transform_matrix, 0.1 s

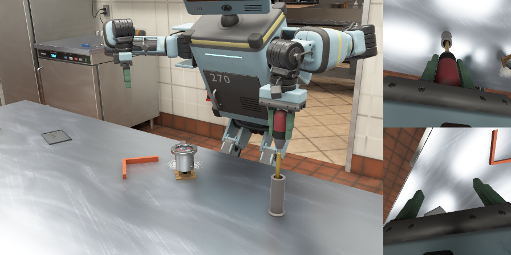R 399 -301 262, 0 0 -100, 64 77 0, 102. L 543 433 245, 0 -1 -100, 2 -100 1, 36. Base. Camera 1466 872 630, -73 -59 -34, -62 79 -3
right matrix: -0.768 0.640 0.001 0.399 0.640 0.768 0.003 -0.301 0.001 0.003 -1.000 0.262; gripper: 0.102
left matrix: 1.000 0.022 0.004 0.543 0.023 -1.000 -0.011 0.433 0.004 0.011 -1.000 0.245; gripper: 0.036
base: 0.000 0.000 0.000

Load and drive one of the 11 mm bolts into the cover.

right matrix: -0.768 0.640 0.001 0.399 0.640 0.768 0.003 -0.302 0.001 0.003 -1.000 0.262
left matrix: 1.000 0.022 0.005 0.542 0.022 -1.000 -0.003 0.433 0.005 0.003 -1.000 0.276; gripper: 0.026
